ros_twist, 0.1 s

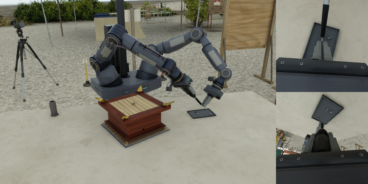R 524 167 162, 7 65 -76, -94 -21 -26, 31. L 533 271 59, -6 -64 -76, -100 9 0, 4. Base. Camera 1470 -656 659, -83 42 -37, 47 88 -3

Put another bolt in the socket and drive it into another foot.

right_twist: {linear: {x: 0.017, y: -0.131, z: 0.116}, angular: {x: -0.24, y: 0.02, z: 0.02}}
right_gripper: {position: 0.021}
left_twist: {linear: {x: -0.007, y: 0.002, z: -0.004}, angular: {x: 0.02, y: -0.17, z: -0.25}}
left_gripper: {position: 0.009}
cmd_vel: {linear: {x: 0.000, y: 0.000}, angular: {z: 0.00}}
